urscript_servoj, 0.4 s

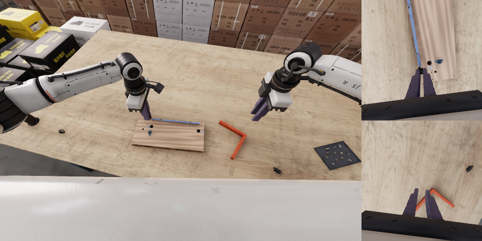R joints 67 56 -77 99 -104 86 -43, 461 -300 108, 0 0 -100, -100 9 0, 22. L joints 66 33 -82 89 71 -85 140, 480 154 62, -1 -1 -100, -99 10 1, 9. Torso joints 398. Base. Camera 138 1 591, 52 1 -86, 1 -100 0
servoj([1.1681, 0.9774, -1.3418, 1.7320, -1.8067, 1.4970, -0.7442]) # right
rq_move(212) # right
servoj([1.1564, 0.5704, -1.4303, 1.5543, 1.2365, -1.4777, 2.4406]) # left
rq_move(237) # left
set_torso([0.398])
set_base([0.000, 0.000, 0.0000])

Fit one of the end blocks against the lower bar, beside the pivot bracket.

servoj([1.1686, 0.9762, -1.3419, 1.7304, -1.8058, 1.4987, -0.7444]) # right
servoj([1.1378, 0.5715, -1.4348, 1.5298, 1.2149, -1.4494, 2.4284]) # left
rq_move(238) # left
